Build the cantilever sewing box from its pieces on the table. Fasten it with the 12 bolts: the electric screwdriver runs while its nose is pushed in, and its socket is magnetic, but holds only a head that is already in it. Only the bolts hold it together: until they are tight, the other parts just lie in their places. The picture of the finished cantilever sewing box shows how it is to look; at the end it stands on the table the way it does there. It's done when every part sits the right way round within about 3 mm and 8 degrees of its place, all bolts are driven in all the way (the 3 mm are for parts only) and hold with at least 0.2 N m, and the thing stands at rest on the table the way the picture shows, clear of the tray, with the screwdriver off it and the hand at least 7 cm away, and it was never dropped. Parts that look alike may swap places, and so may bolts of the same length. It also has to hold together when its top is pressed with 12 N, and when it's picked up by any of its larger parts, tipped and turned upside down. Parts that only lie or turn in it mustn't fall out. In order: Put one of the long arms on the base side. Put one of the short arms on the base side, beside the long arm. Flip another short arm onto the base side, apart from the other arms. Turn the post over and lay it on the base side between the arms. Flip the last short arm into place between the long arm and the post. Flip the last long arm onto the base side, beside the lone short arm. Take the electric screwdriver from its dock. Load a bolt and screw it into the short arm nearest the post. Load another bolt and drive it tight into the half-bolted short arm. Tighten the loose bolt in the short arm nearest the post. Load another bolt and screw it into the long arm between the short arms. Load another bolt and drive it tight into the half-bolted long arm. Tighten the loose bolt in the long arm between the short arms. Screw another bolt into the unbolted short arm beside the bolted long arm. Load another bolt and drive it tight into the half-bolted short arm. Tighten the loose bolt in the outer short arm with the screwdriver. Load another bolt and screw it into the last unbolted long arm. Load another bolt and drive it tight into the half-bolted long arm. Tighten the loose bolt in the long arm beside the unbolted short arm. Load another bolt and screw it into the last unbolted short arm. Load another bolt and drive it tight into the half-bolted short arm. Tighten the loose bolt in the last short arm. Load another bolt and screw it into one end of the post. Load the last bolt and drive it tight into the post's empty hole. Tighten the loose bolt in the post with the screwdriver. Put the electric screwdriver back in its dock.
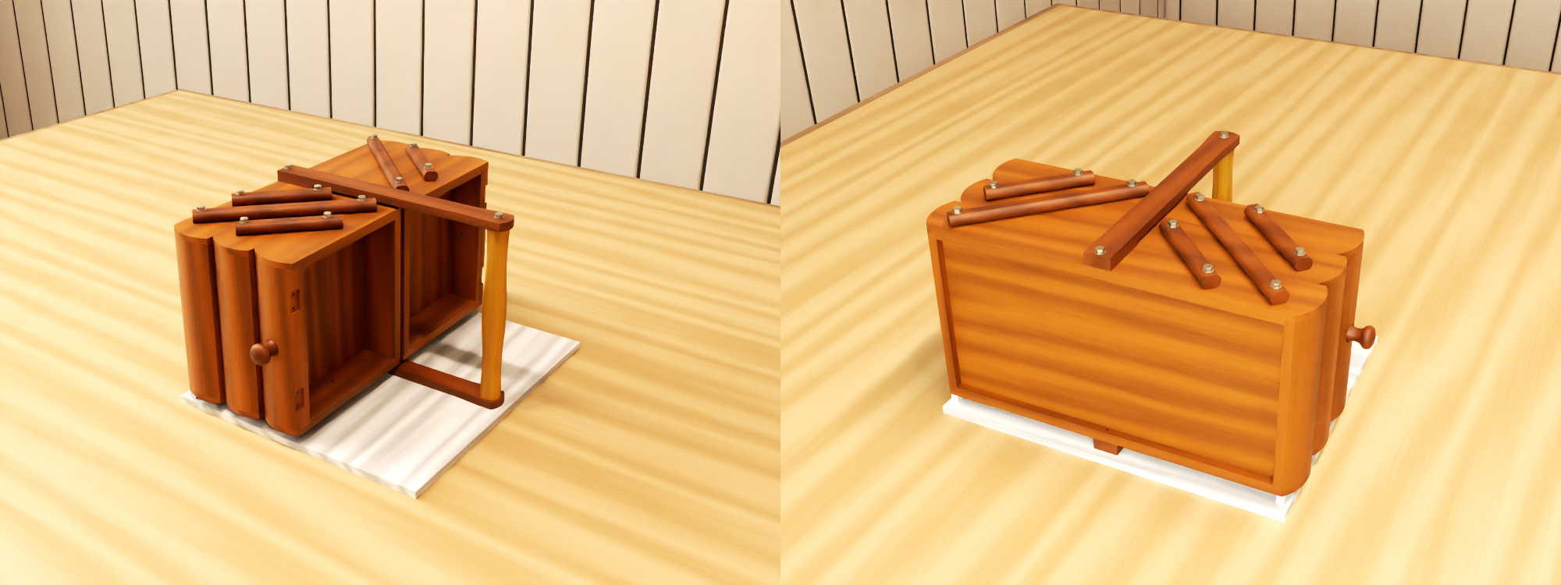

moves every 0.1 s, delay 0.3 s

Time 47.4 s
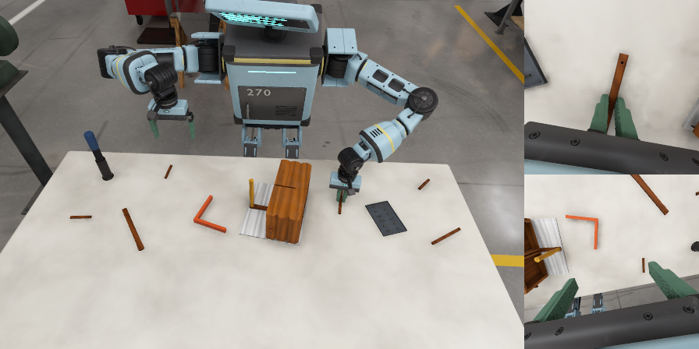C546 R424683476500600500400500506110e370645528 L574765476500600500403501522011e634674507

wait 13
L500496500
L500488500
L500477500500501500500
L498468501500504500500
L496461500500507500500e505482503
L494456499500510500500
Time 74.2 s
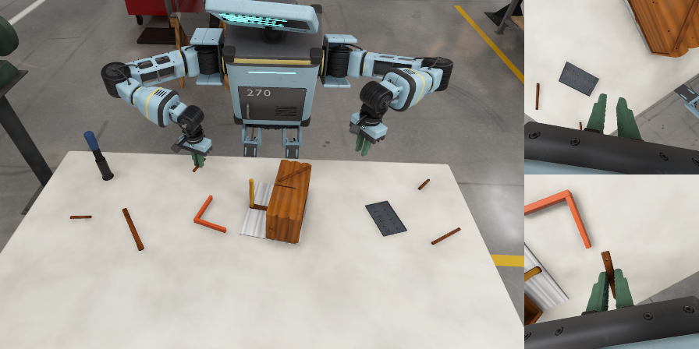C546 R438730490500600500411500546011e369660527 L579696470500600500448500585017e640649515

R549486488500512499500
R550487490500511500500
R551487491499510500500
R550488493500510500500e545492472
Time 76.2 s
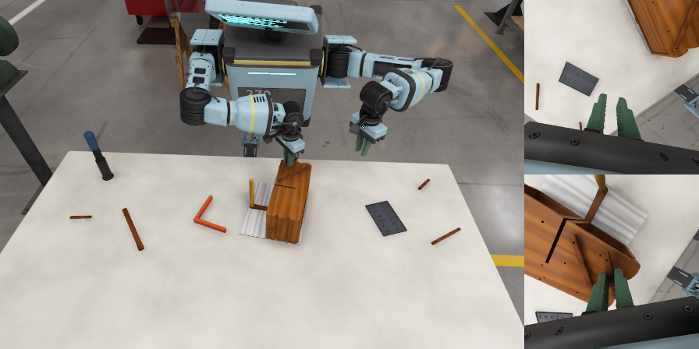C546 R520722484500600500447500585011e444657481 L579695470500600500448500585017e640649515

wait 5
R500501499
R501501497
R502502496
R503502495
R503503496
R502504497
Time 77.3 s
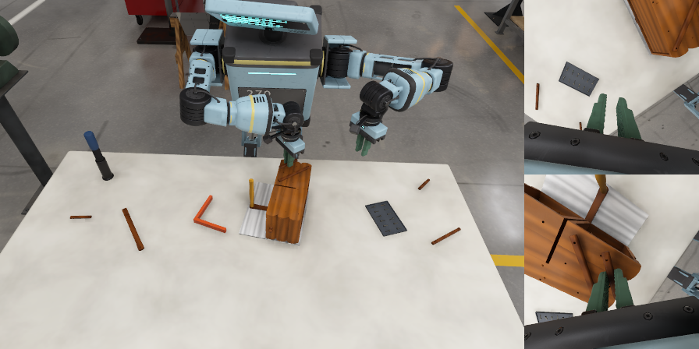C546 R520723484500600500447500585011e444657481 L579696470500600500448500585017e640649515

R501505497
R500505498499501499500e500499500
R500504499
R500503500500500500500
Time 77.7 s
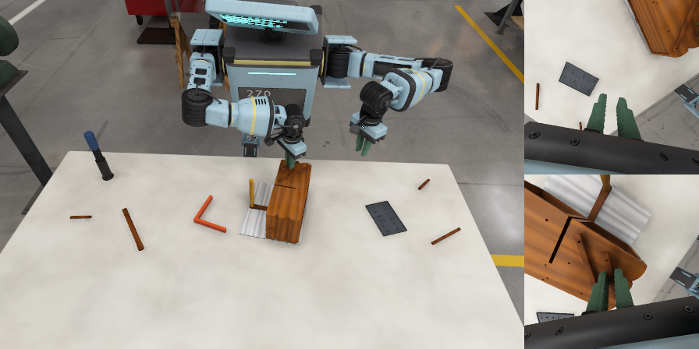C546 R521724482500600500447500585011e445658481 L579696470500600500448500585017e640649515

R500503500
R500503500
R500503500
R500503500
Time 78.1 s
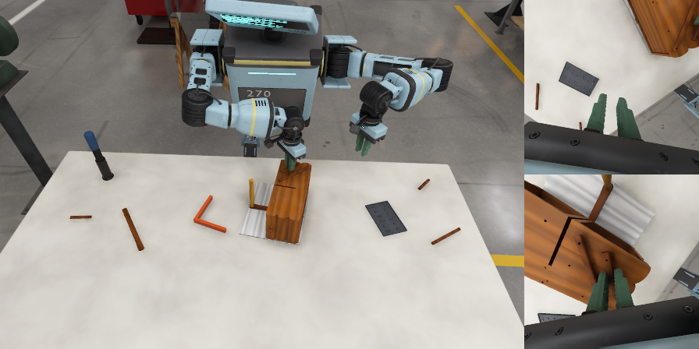C546 R521726481501600500448501585011e445658481 L579696470500600500448500585017e640649515

R500502500
R500500500
hold
hold
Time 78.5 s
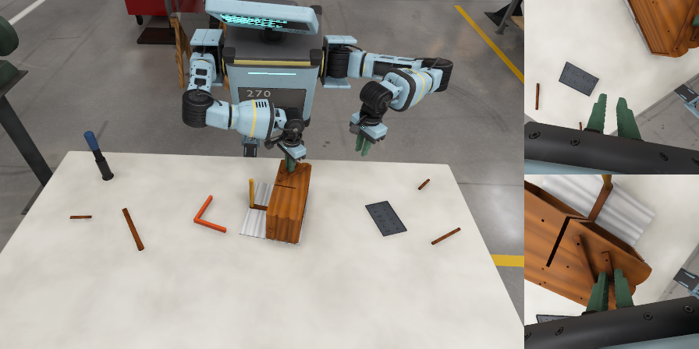C546 R521727481500600500448500585011e445659481 L579695470500600500448500585017e640649515

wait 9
R500500500500500500506
hold
hold
hold
hold
hold
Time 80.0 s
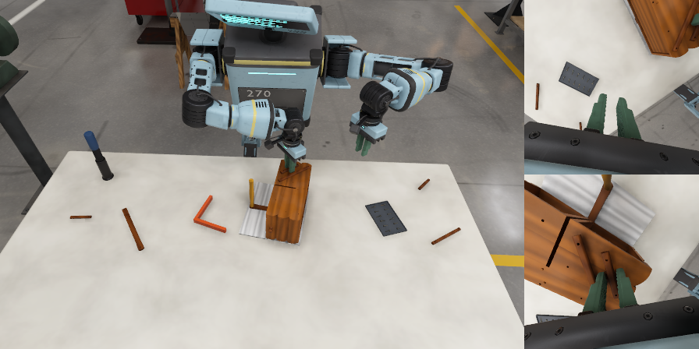C546 R521727481500600500448500585017e445659481 L579696470500600500448500585017e640649515

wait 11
R500499500 L501499500
R500494500 L506495502
R499488500 L512493504
R496484500 L522500508
R491482500 L531510510500499500505
R480481499 L537518512500498500500
R468481498 L539522513500498500503
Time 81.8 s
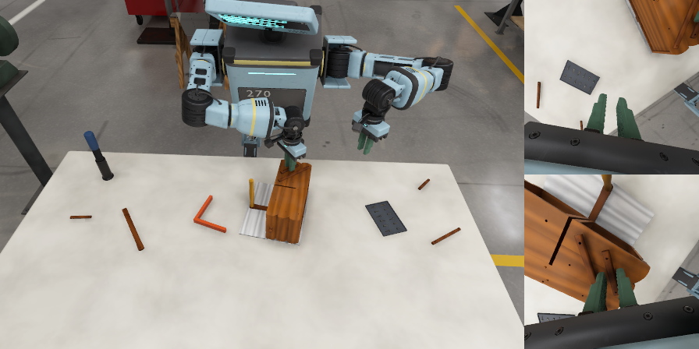C546 R521724481501600500448500585017e445657481 L581694470500600500448500585017e642649517

R459482498 L539524513500498500500
R454484499e455488508 L538524513500497499507
R452487499 L538525512500497499500
R452488498 L539526512500497500508
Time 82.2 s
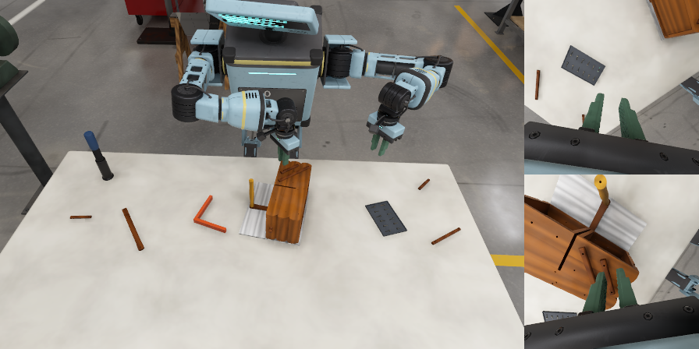C546 R513716481501600500448501585017e435653482 L596700475500600499446500584025e648655531

R451488497 L539526512500497500500
R451489497 L539527513500497500506
R451489497e457494524 L538527512500497500500
R451489498 L538528512500496499506
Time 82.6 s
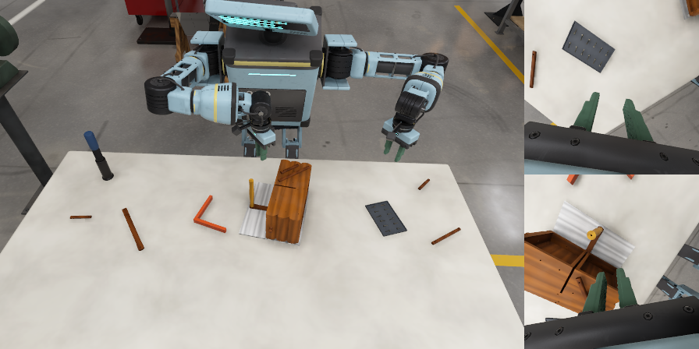C546 R492710480501600500448501585017e415649487 L613711480500600500442500582040e652661547

R452489498 L538528512500497499500
R452489498 L538528512500497500500e499504519
R451490498e466499533 L538528512500497500500
R451490499 L538528512499497500500e499503512
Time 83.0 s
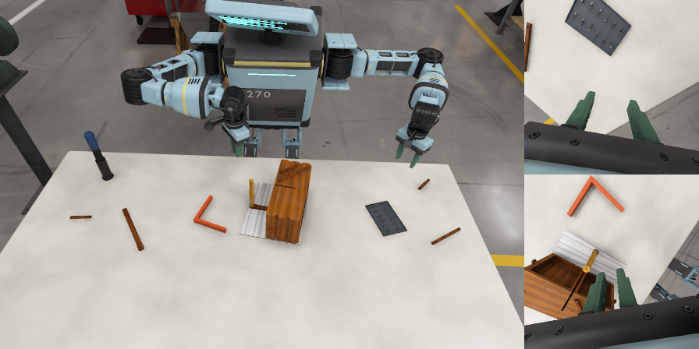C546 R471705479501600500448501585017e395648497 L630723486500600500438500579052e653663559

R451489499500500501500 L537527511499497499500
R452493499 L536529512500498499505
R456490498 L533526511500498500500
R460492498e484501528 L529525510
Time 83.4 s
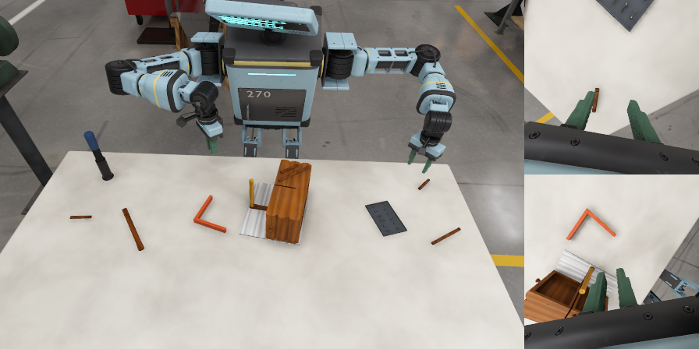C546 R450700479501600499447501585017e380648512 L647736491500600500435500576052e652663566

R468494499 L522521507e500503498
R477496499e492500515 L514516504500499499500
R488499500 L507509503
R496496499 L503501500499500500503
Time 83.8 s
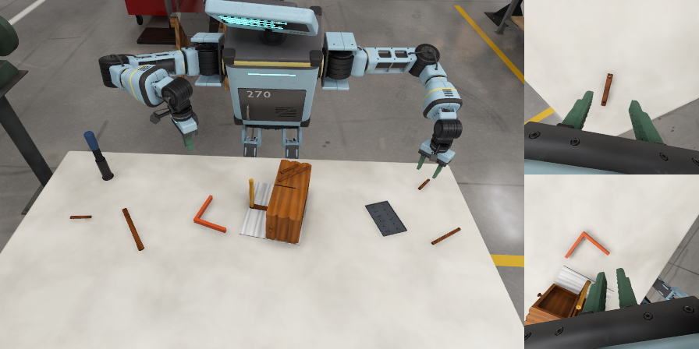C546 R430697478501600500447500585017e370650526 L661747496500600500433500574057e652663566

hold
L500500500500500500496
hold
L499500500500500500497
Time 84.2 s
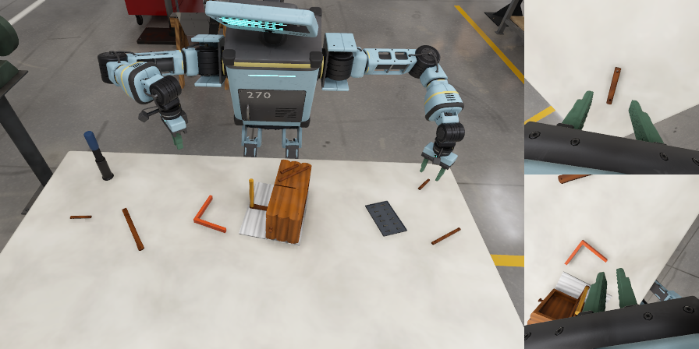C546 R424695478500600500447500585017e368650530 L665752497500600500433500574060e652664566

hold
hold
hold
hold
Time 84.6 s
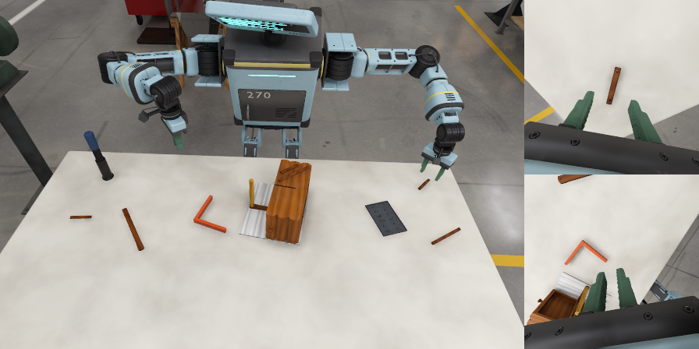C546 R424695478500600500447500585017e368650530 L665752497500600500433500574054e652664566

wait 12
L499502499500500500496
L495508496
L491514493500500500496
L489517491
L490518491500500500496
L493517494
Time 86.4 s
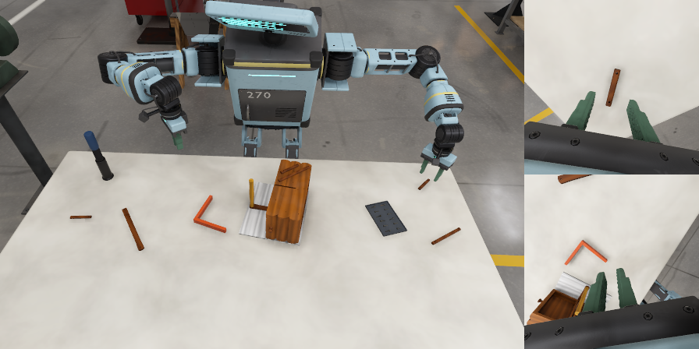C546 R424695478500600500447500585017e368650530 L664753496500600500433500574050e652664565

L496515497500500500496
L498512499
L499510500500500500496
hold
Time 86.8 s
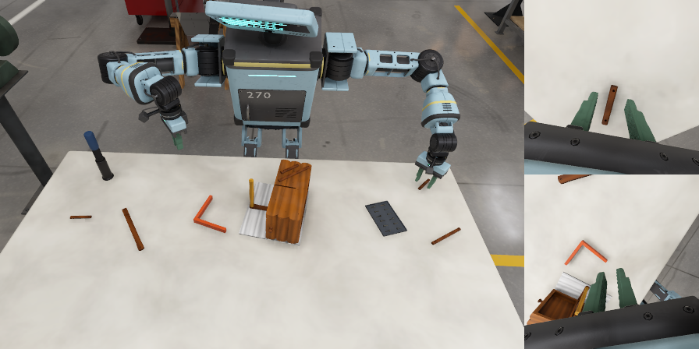C546 R424696478500600500447500585017e368650530 L660761493500600500433500574043e653665558

L500501500500500500496
hold
L500500500500500500496
hold
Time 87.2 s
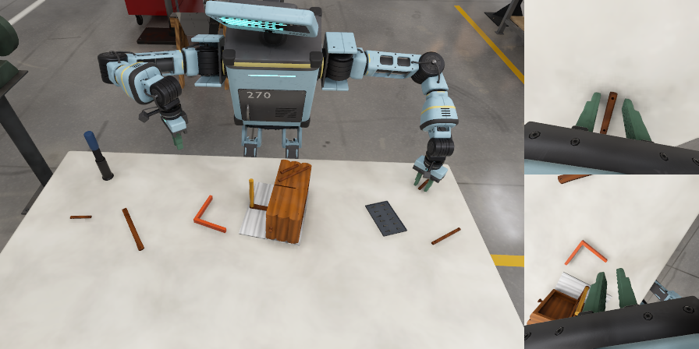C546 R424695478500600500447500585017e368650530 L659765493500600500433500574035e653665555

L500500500500500500496
hold
L500500500500500500496
hold
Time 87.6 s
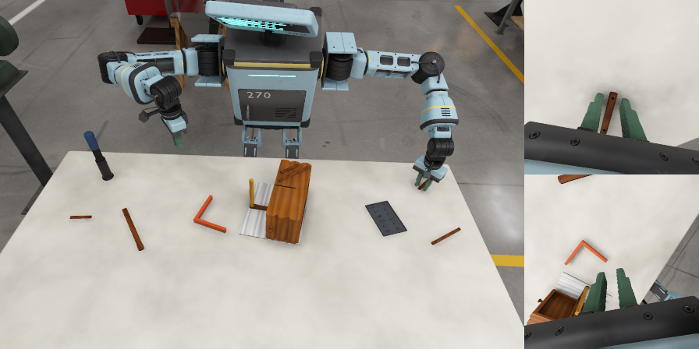C546 R424695478500600500447500585017e368650530 L659765493500600500433500574027e653665555

L500500500500500500496
hold
L500500500500500500496
hold
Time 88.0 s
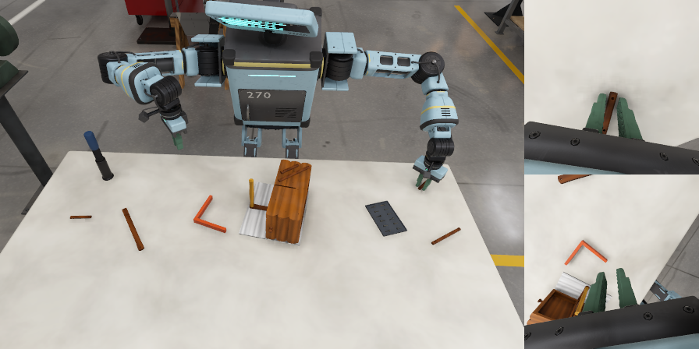C546 R424695478500600500447500585017e368650530 L659765493500600500433500574019e653665555

L500500500500500500497
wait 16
R500500500500500500517 L498496499
L495488498
L487480496500499501500
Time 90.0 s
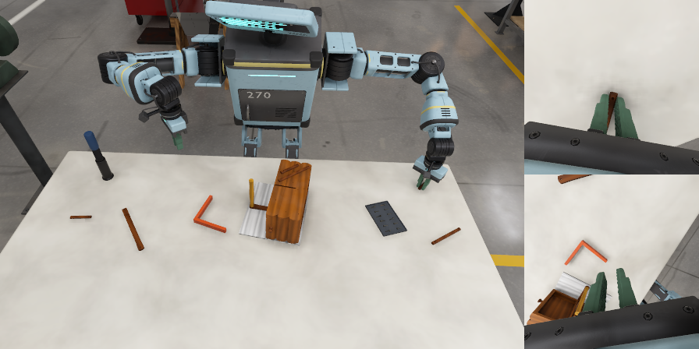C546 R424695478500600500447500585017e368650530 L659765493500600500433500574011e653665555

L477475493500498504500
L468472490501496506500
L461470489501494508500
L456471487501492510500
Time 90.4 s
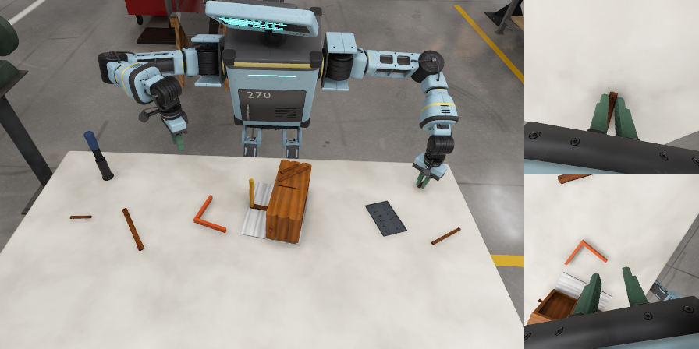C546 R424695478500600500447500585034e368650530 L656760492499600500432500574011e653665557

L454472486502492512500
L453473486503492513500
L453473486503491513500
L453473485503490514500
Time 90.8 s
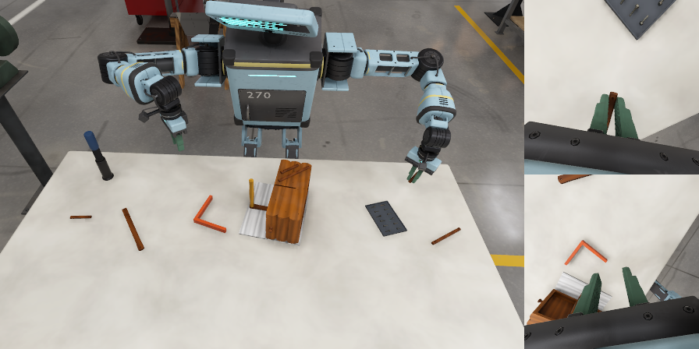C546 R424695478500600500447500585034e368650530 L640748487488599500427491567011e653664558

L453473486504490515500
L453474486505490515500
L454475487505491515500
L455475487506491516500
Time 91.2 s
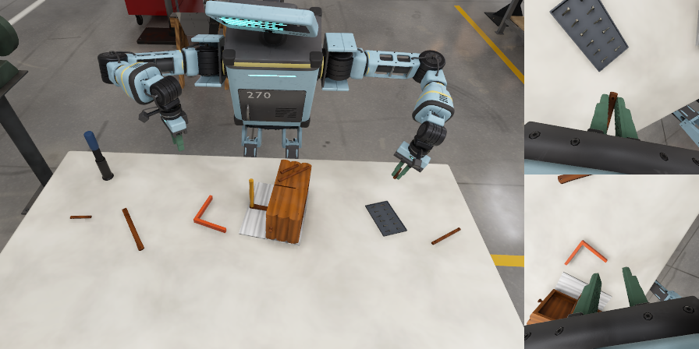C546 R424695478500600500447500585034e368650530 L620736481469595501422474556011e653663553

L456475487507491516500
L457475487507491515500
L457475488507491515500
R503498498500500499500 L457475488508492515500e496495481
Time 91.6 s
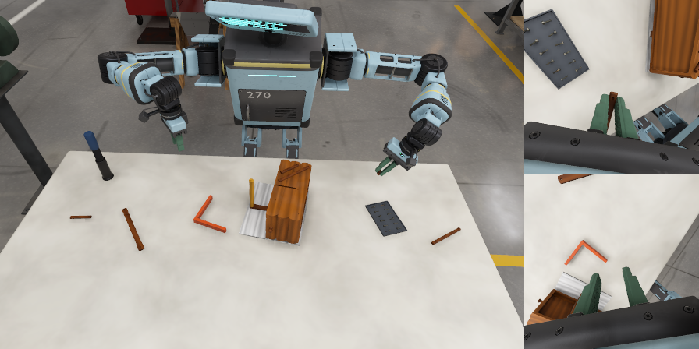C546 R424695478500600500447500585034e368650530 L600725475448586503423452542011e652663546

R510493496500499496500 L457475488508492515500
R521488492499496490500 L458475487508493515500
R532487488499493483500 L458477488510494516500e493498477
R540484485497491477500 L457474487510494516500
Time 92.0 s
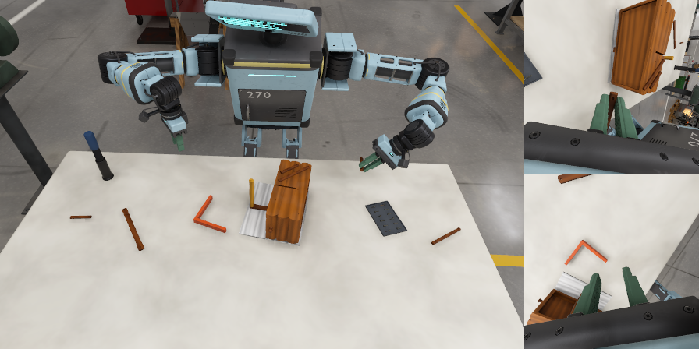C546 R425695478500600500447500585034e368649530 L581714470430572504431432525011e650662537

R543484484495489472500 L456475487510494515500
R543484485494489469500 L455476488510494515500e490499475
R542483485493489468500 L455473487510495515500e489503474
R540483486491490468500e499517498 L455472487510496514500e487512474
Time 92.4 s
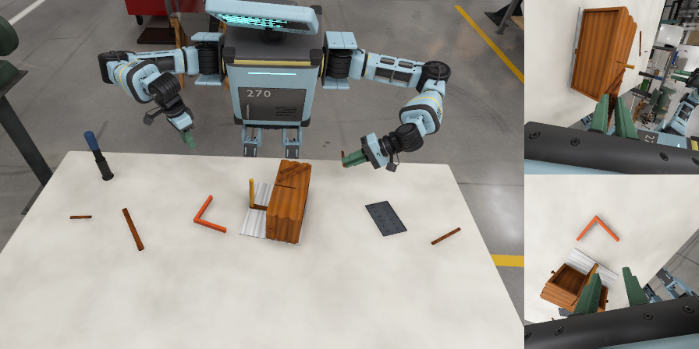C546 R437689473523597499442515580034e370649527 L562702464416553505447416508011e647661527

R539481485489491468500 L454472487510497514500e484518473
R539481486488492468500 L454473486510497514500e481521473
R539484486488493468500 L455475486510497513500e479525473
R540482486487494468500 L455474487509498512500e476526473
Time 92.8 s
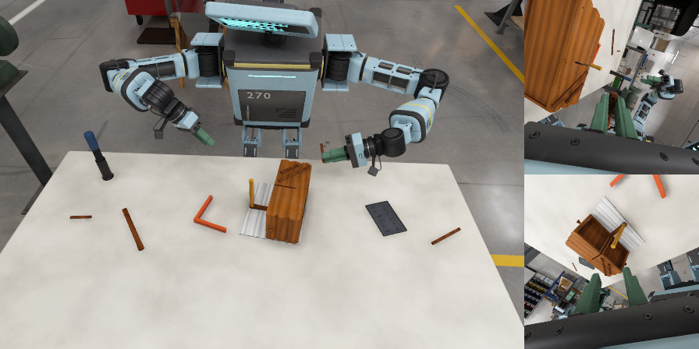C546 R456682466564577497444549567034e370655525 L542691459406533506466406491011e642663516

R542482486487495468500 L454476488508499511500e472527472
R543481486487497471500 L455475488507499510500e469526473
R543484487489499475500e526546477 L458479488506499508500e467525476
R538487490492500481500e528544480 L464483491505499506500e469521481
